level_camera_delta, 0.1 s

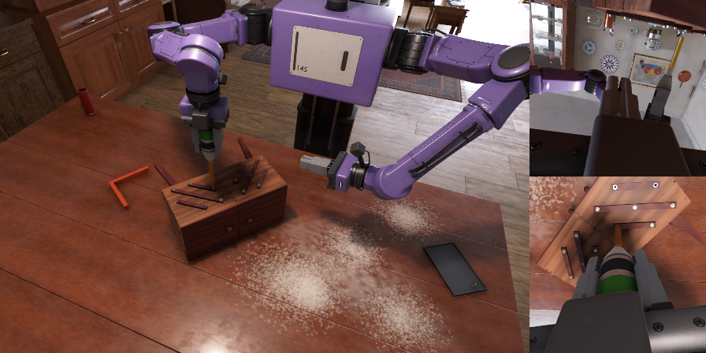R -117 487 611, -1 100 -1, -99 -1 12, 37. L 121 555 639, -87 14 47, -47 0 -88, 2. Base. Camera 785, 2 69 73, 100 -3 0

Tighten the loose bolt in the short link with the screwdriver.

R501503501500500500490 L500500500500500500498 B500500500
